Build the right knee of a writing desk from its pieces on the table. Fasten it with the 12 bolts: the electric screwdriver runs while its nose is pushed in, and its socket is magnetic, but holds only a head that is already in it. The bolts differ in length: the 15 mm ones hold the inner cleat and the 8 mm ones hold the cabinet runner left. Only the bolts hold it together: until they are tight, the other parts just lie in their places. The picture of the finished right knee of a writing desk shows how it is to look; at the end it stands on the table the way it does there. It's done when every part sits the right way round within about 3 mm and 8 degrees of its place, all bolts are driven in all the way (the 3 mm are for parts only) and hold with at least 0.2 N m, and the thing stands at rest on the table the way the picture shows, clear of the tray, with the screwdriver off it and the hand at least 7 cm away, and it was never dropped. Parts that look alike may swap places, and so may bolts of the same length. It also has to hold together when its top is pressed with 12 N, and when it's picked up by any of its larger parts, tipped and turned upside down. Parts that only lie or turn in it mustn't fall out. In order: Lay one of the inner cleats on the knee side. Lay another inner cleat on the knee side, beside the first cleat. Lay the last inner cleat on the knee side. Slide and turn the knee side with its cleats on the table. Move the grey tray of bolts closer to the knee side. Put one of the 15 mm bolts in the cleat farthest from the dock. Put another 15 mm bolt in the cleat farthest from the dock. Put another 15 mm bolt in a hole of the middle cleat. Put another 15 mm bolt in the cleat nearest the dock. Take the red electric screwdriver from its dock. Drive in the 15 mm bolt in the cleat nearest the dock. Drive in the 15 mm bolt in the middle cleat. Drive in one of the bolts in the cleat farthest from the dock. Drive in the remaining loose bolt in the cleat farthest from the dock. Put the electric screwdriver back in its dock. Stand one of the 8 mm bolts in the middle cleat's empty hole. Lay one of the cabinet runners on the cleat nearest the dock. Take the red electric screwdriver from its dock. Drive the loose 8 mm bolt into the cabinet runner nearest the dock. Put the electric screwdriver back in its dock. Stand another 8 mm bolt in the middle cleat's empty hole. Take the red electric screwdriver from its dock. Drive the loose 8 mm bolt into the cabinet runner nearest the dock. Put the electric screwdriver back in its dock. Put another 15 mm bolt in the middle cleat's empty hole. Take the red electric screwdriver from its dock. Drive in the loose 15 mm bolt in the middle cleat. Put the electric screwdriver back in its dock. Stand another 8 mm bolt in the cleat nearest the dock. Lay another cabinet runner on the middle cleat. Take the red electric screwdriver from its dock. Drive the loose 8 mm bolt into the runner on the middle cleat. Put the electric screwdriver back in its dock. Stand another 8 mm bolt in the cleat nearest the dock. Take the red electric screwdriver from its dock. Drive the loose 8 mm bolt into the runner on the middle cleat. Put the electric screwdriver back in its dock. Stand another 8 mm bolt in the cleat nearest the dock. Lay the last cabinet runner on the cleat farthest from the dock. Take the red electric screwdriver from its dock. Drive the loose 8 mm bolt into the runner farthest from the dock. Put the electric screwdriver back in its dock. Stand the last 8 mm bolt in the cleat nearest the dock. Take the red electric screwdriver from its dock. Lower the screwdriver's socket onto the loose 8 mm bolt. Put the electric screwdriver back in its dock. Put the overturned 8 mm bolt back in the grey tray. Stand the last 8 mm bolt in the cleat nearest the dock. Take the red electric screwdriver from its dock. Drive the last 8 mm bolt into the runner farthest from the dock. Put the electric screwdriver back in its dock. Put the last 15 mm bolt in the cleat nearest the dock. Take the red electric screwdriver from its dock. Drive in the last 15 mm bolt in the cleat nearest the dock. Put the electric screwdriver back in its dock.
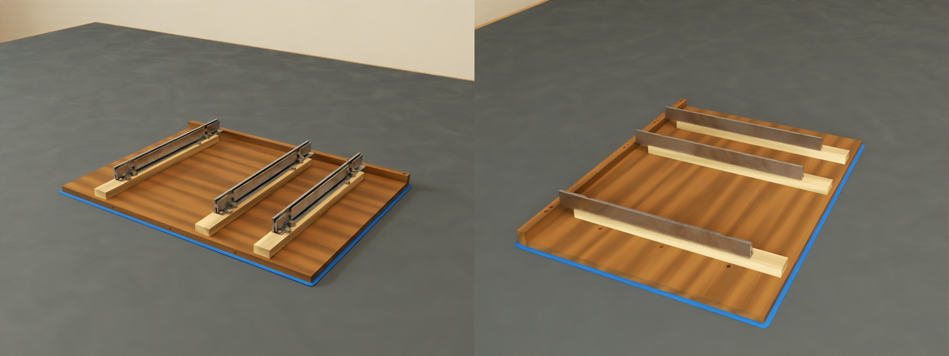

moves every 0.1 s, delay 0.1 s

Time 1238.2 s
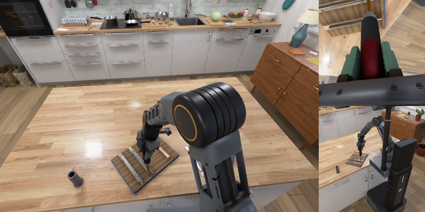C543 R484659343480597483566500425034e521550299

R500503500
hold
hold
hold
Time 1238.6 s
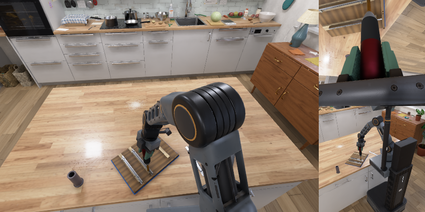C543 R484659343480597483566500425034e521550299

R500504500
R500503500
hold
hold
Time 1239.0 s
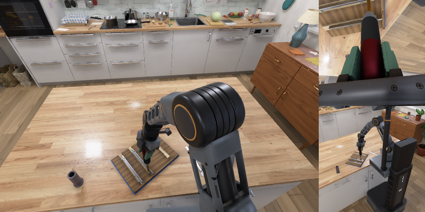C543 R484659343480596483566500425034e521550300

hold
hold
hold
R499501499
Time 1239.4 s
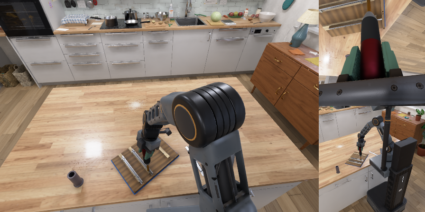C543 R484659343480596483566500425034e521550300

R499499499
R500498499
hold
R500499500
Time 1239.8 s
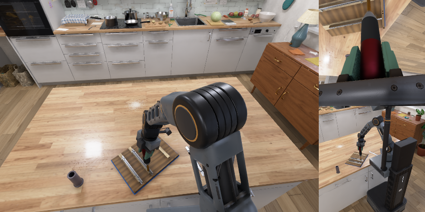C543 R484658342480597483566500425034e521549299

hold
hold
hold
hold
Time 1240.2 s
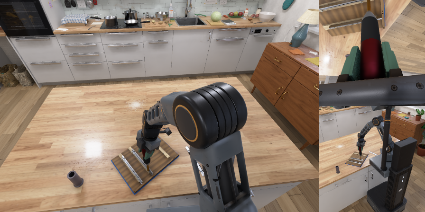C543 R484658342480597483566500425034e521549299

hold
hold
hold
hold
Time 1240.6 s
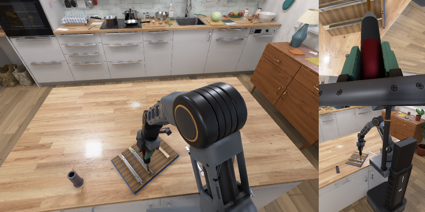C543 R484658342480597483566500425034e521549299

R500497500
R500495500
R500494500
R500495500500500501500
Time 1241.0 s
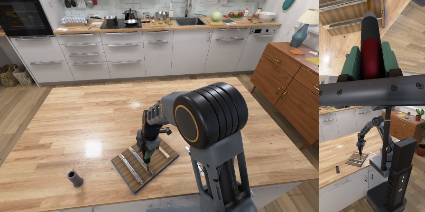C543 R484658342480597483566500425034e521549298

R501497500
R501498500
R500498500
hold
hold
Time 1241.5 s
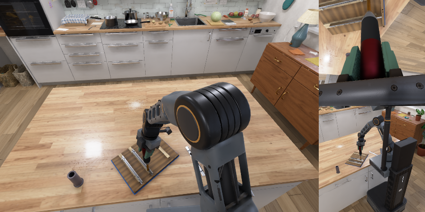C543 R484656342480596483566501425034e522549298

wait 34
R500494500
R500486499
R491482498
R478484497
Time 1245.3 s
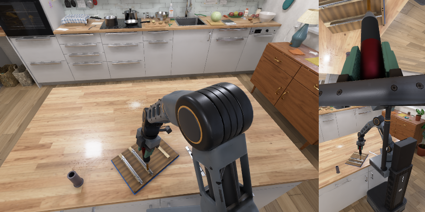C543 R484654342480596483566501425034e522548296

R465486495500501500500
R457488493
R454489492500501500500
R452488493500502500500
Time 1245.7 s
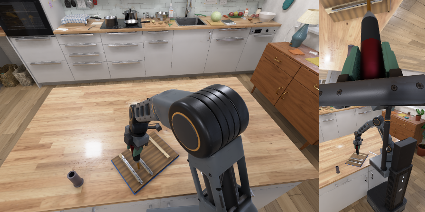C543 R470648340480597483565500424034e518548294

R453488493
R453487492500502501500
R452486492500502501500
R452486494500502501500
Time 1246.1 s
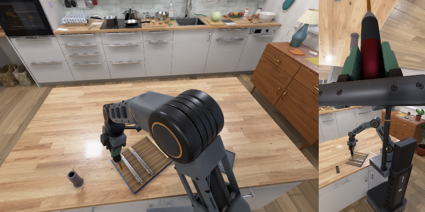C543 R449643337480597484563500422034e510551293

R451486495
R452487494500502500500
R453488493
R453488492500502501500
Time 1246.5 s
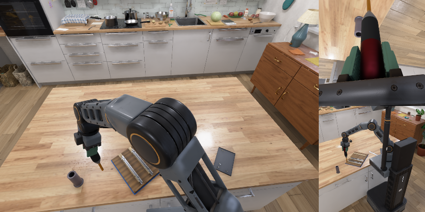C543 R428638334480597484561500421034e500557294

R453488492
R454486492500501501500
R457490492501501501500
R462497492501501501500
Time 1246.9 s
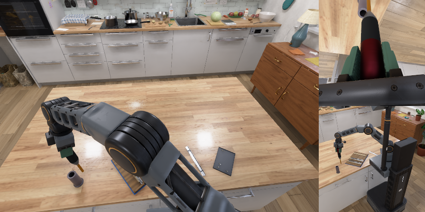C543 R407633330479596484560500420034e488567295

R473505495
R487511499
R497509501
hold
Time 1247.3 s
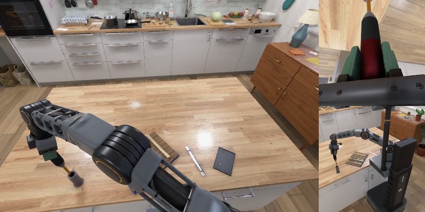C543 R396635328479597485559500419034e480577295

R501499500
hold
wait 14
R501501500
R501508501
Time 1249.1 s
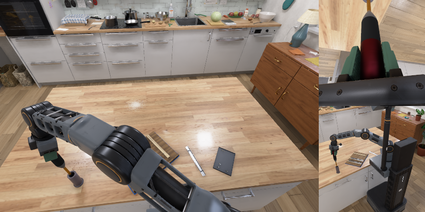C543 R395636328478596485559501419034e480577295

R501515502
R501520502
R501522501
R502528500
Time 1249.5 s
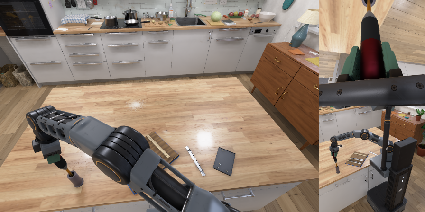C543 R396642328478596485559501419034e480579296

R502530500
R500525500
R499517501
R500514500
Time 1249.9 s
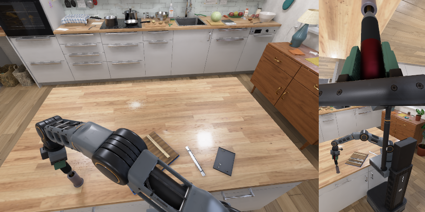C543 R396654329478596485559501419034e478582297

R501511500
R501509499
R500506500
hold
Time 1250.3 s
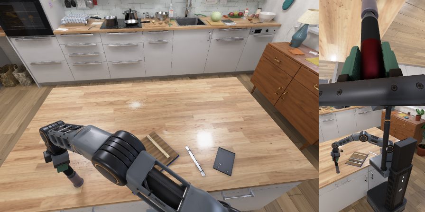C543 R396660329478596485559501419034e477585298

hold
hold
hold
hold
R500501500500500500522
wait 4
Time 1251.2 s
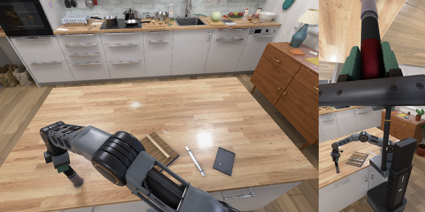C543 R396661329479596485559500419034e476585298

hold
hold
hold
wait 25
R500493500
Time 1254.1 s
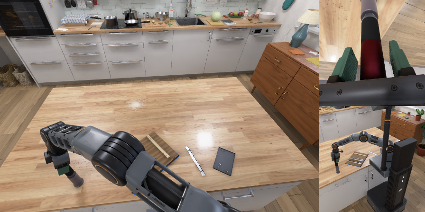C543 R396661329479596485559500419056e477585298

R501484500
R500473499
R499465499500500500460
R505464500501498500460
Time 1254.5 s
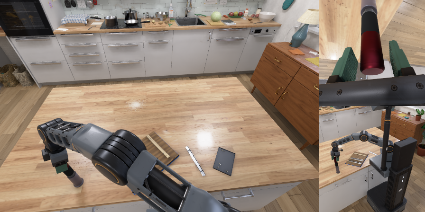C543 R396655328478596485559500419056e478583297

R515468500502496499460
R530481501502493495460
R545498502501491491500
R553507502501488489500
